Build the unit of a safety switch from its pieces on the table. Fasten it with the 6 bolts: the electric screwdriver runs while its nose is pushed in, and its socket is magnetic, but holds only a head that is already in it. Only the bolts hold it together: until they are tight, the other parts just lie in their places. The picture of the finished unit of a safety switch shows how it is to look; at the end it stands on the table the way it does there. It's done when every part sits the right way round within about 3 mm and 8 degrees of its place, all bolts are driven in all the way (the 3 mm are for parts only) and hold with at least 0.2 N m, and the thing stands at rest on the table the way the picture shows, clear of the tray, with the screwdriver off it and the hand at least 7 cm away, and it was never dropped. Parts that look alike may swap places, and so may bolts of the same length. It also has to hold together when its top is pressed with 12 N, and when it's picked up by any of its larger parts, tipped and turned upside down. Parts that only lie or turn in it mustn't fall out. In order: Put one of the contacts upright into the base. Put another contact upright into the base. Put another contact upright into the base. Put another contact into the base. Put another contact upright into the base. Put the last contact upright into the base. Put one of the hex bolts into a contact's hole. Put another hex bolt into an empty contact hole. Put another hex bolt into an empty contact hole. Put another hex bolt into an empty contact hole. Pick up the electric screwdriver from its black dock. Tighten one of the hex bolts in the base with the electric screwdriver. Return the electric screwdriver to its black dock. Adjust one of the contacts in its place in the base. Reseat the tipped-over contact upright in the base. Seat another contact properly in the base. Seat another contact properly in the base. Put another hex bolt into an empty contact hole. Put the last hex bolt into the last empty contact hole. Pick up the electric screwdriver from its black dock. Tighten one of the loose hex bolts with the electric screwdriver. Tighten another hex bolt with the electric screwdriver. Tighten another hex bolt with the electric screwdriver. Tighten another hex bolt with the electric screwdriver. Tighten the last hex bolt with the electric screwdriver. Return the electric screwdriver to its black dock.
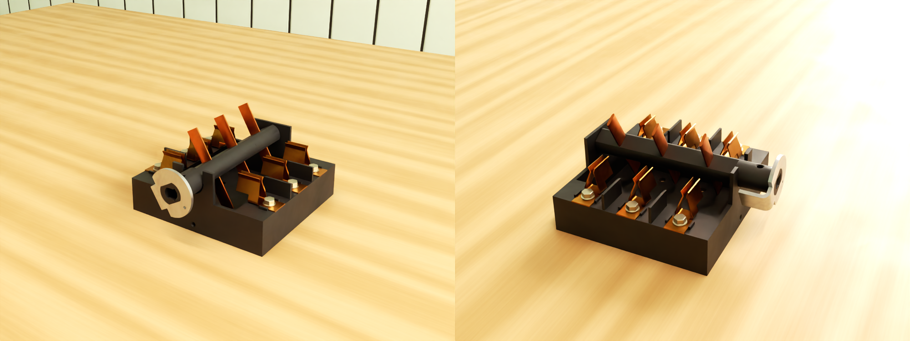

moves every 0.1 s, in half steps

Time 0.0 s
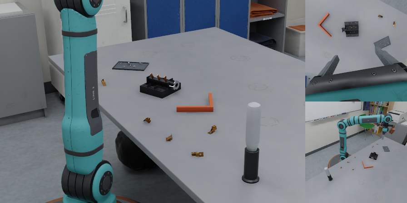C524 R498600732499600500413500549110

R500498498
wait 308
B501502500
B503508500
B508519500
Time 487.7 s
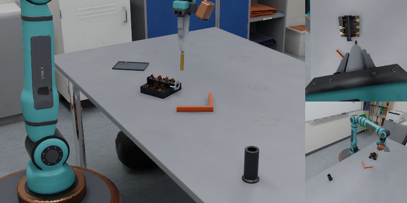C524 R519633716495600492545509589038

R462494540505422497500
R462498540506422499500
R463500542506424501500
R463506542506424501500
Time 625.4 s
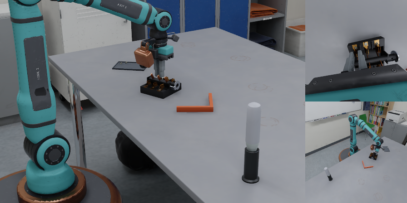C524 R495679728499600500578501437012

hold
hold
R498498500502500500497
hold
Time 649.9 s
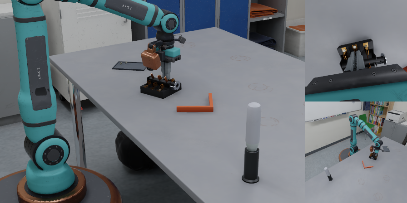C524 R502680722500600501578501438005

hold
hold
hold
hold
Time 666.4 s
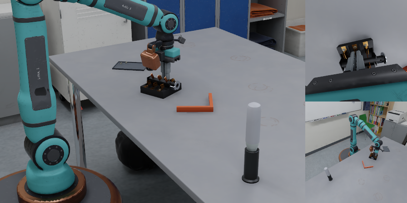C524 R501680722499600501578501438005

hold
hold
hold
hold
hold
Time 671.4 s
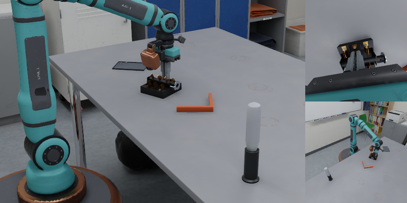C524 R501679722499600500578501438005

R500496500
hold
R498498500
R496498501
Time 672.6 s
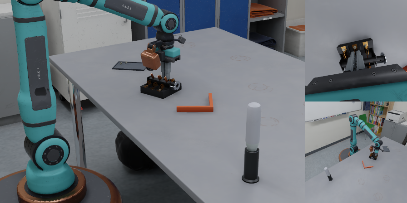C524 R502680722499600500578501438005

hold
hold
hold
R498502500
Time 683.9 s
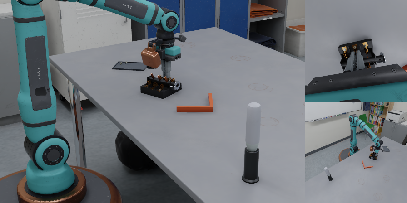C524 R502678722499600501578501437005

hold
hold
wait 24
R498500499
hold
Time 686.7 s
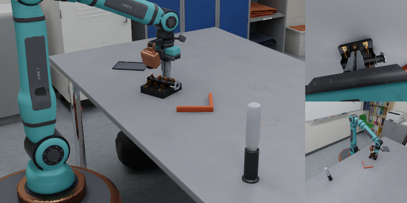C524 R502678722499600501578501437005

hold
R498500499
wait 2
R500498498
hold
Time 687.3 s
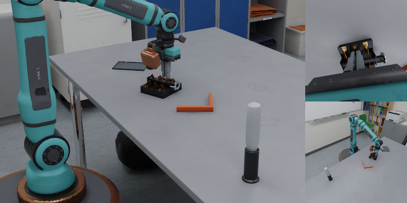C524 R502679722499600501578501437005

R500498500
R499498502
R496498501
hold
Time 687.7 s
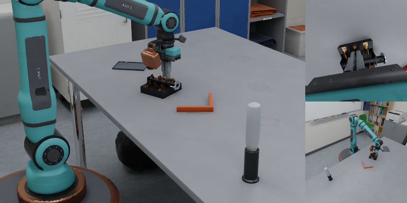C524 R502679722499600501578501437005

hold
R498498499
hold
R500500498
R500502498
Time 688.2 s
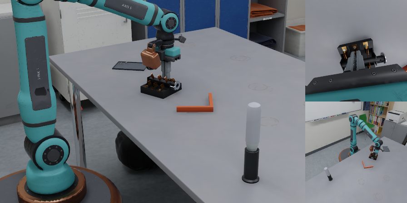C524 R502679722499600501578501437005

hold
R496500501
hold
hold
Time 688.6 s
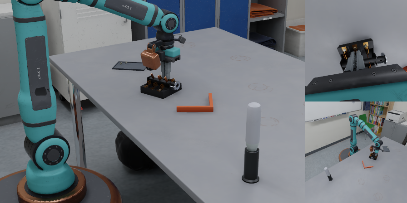C524 R502680722499600501578501437005

R500498500
R500500500
R498500500
hold
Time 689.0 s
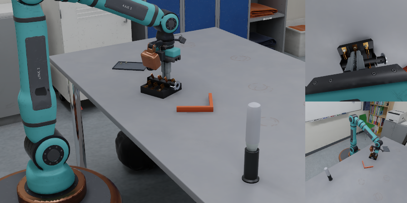C524 R502680722499600501578501437005

hold
hold
hold
hold
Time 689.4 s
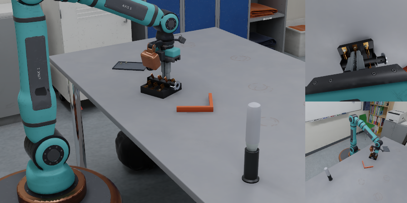C524 R502680722499600501578501437005

hold
R498498499500500500515
R498498499500500500505
R498498499500500500497
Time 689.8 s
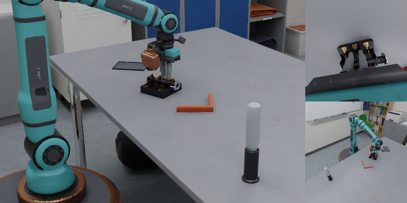C524 R502680722499600501578501437009

R498498500500500500497
R498498500500500500497
R498498500500500500497
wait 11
R500496498
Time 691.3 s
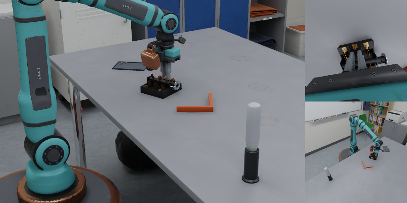C524 R502680722499600501578501437010

R498490499
R498482499
R498478499
R498478499
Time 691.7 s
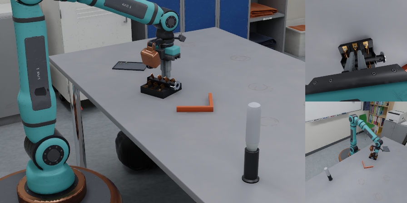C524 R502677722499600501578501437010

R498484499
hold
hold
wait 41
R498500500500500500505
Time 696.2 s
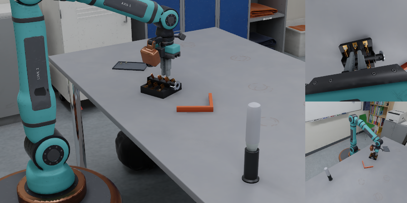C524 R502676722499600501578501437010

R500504500
R500510500
R500514500
R500514500
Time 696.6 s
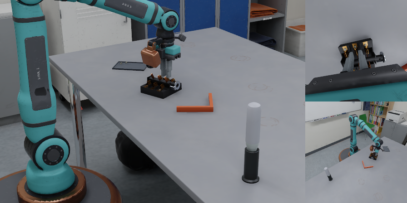C524 R502678722499600501578501437015

R500510500
R498506500
R498502499500500498503
R498498499
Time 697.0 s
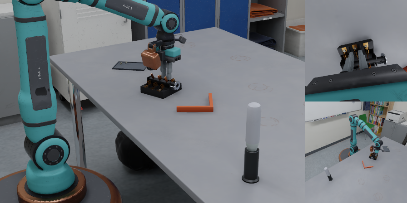C524 R502680722499600501578501437015

R498496499500500500497
hold
R498498500500500500497
hold
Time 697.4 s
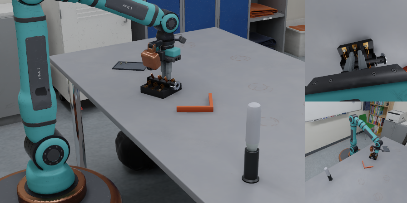C524 R502680722499600500578501437012

R498498500500500500497
hold
R498498499500500500497
hold
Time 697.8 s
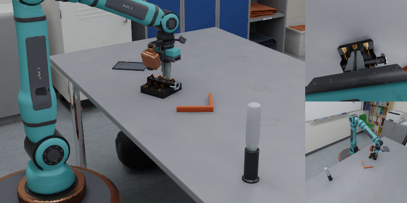C524 R502680722499600500578501437004

hold
hold
hold
hold
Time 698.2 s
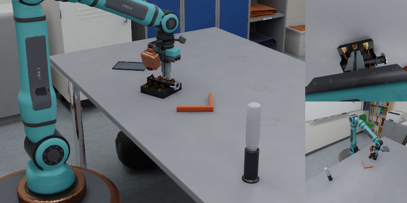C524 R502680722499600500578501437004

hold
hold
hold
hold
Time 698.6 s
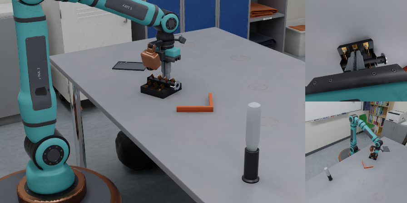C524 R502680722499600500578501437004

R500496500
R500494500
R498492499
R497492497
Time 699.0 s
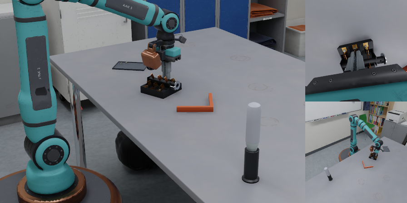C524 R502679722499600500578501437004

R495492497
R497492497
R498492499
hold
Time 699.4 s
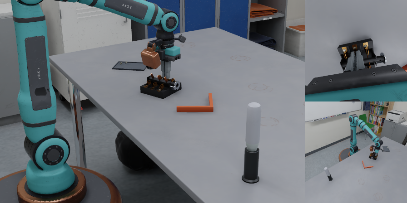C524 R502679722499600500578501437004

hold
hold
hold
hold
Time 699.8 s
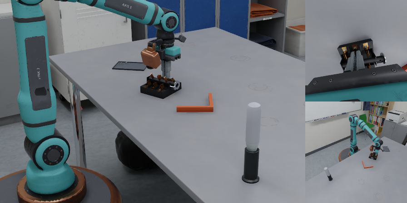C524 R502678722499600500578501437004

hold
hold
hold
hold
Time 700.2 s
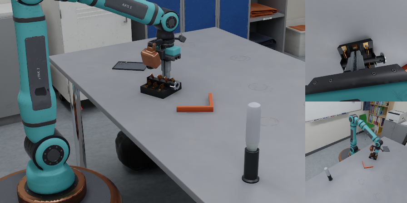C524 R502678722499600500578501437004

hold
hold
hold
hold
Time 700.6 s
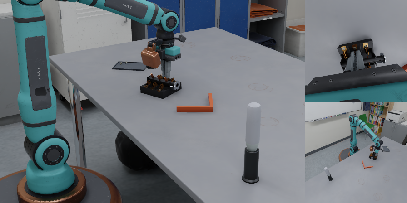C524 R502678722499600500578501437004

hold
hold
hold
hold
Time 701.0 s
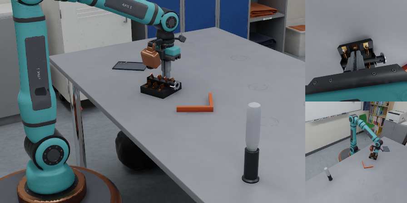C524 R502678722499600500578501437004

hold
hold
hold
hold
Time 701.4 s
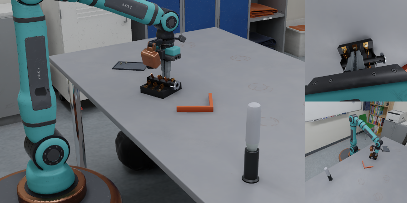C524 R502678722499600500578501437004

hold
hold
hold
hold
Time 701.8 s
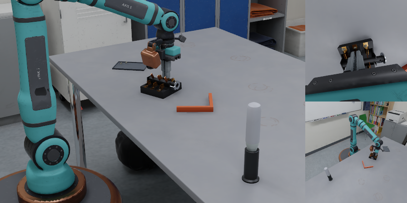C524 R502678722499600500578501437004

hold
hold
hold
hold
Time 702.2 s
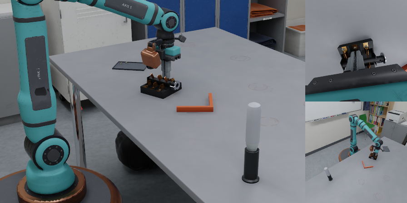C524 R502678722499600500578501437004

hold
hold
hold
hold
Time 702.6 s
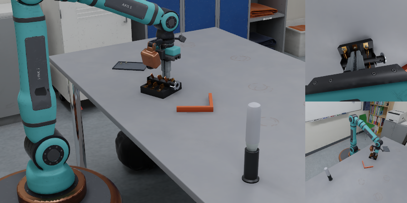C524 R502678722499600500578501437004

hold
hold
hold
hold
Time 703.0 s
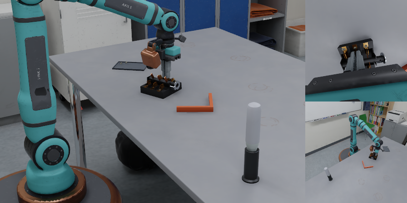C524 R502678722499600500578501437004

hold
hold
hold
hold
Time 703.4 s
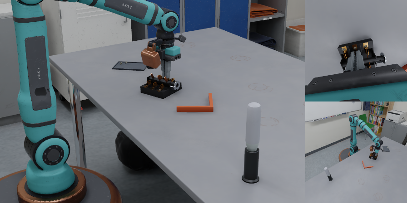C524 R502678722499600500578501437004

hold
hold
hold
R495498497
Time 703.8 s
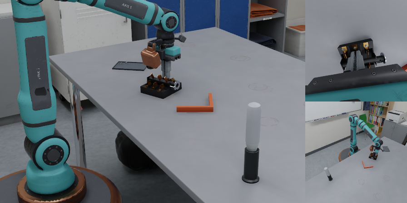C524 R502678722499600500578501437004

R493500496
hold
hold
hold
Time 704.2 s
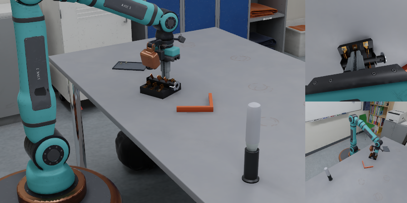C524 R501679721499600500578501437004

hold
hold
R500496500
hold
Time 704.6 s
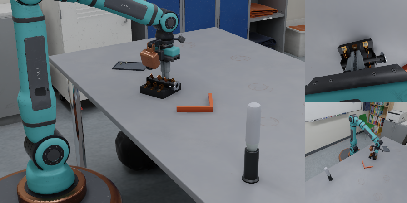C524 R501679721499600500578501437004

R499498502
R496498501
hold
hold
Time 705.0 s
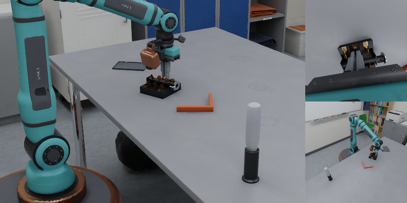C524 R501679722499600500578501437004

R498498499
R498500499
hold
R500500498
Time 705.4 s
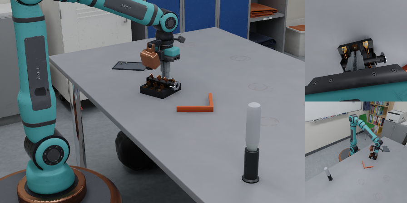C524 R501679722499600500578501437004

R500500498
R498500500
R496500501
hold
